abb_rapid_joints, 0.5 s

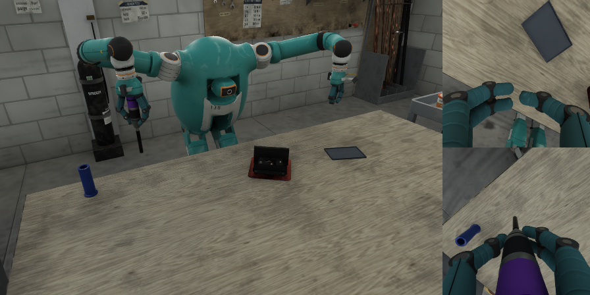R joints 91 110 -56 104 111 -96 -34, 414 -451 268, 1 3 -100, 56 83 3, 21, tips 0 -20 145, 12 16 146, -12 19 146. L joints 69 99 -39 109 -79 92 -28, 436 405 183, 0 0 -100, 49 -87 0, 7, tips 0 13 130, 12 -11 131, -12 -12 131. Torso joints 413. Base. Camera 1409 -568 664, -81 35 -47, 41 91 -3
T_ROB_R: MoveAbsJ [91.4,109.8,-55.6,104.0,111.1,-96.4,-34.3], vmax, fine, tool0;
T_ROB_R: g_MoveTo 21.0;
T_ROB_R: Set_thumb [0.0,-20.5,145.1];
T_ROB_R: Set_index [11.5,16.4,145.8];
T_ROB_R: Set_middle [-11.5,18.9,145.7];
T_ROB_L: MoveAbsJ [68.6,98.9,-38.6,109.4,-78.9,91.7,-27.6], vmax, fine, tool0;
T_ROB_L: g_MoveTo 6.9;
T_ROB_L: Set_thumb [0.0,12.6,129.5];
T_ROB_L: Set_index [11.5,-11.4,131.0];
T_ROB_L: Set_middle [-11.5,-11.5,130.9];
Set_torso [413.0];
Set_base [0.0,0.0,0.0];

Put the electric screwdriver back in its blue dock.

T_ROB_R: MoveAbsJ [86.0,116.7,-59.1,89.0,111.7,-95.1,-52.3], vmax, fine, tool0;
T_ROB_R: g_MoveTo 6.4;
T_ROB_R: Set_thumb [0.0,9.0,130.5];
T_ROB_R: Set_index [11.5,-5.3,135.9];
T_ROB_R: Set_middle [-11.5,-7.7,132.8];
T_ROB_L: g_MoveTo 7.2;
T_ROB_L: Set_thumb [0.0,12.2,129.7];
T_ROB_L: Set_index [11.5,-11.5,131.0];
T_ROB_L: Set_middle [-11.5,-11.6,131.0];
